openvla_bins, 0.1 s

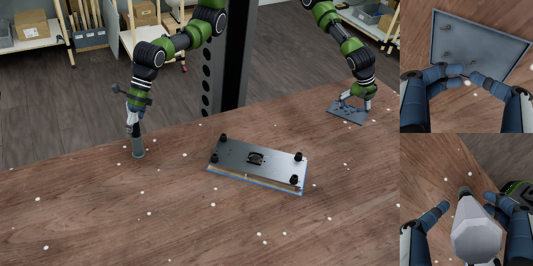R -215 -37 1164, -24 63 74, 21 -71 67, 56, tips 0 -37 145, 12 36 146, -12 36 146. L 598 -89 1433, -20 66 72, 89 43 -15, 9, tips 0 13 130, 12 -12 130, -12 -12 131. Base. Camera 1683, 2 -73 -68

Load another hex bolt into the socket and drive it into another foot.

129 118 119 128 128 128 114 128 128 128 128 128 128 128 128 128 128 128 128 128 128 128 18 128 128 128 128 128 128 128 128 128 128 128 128
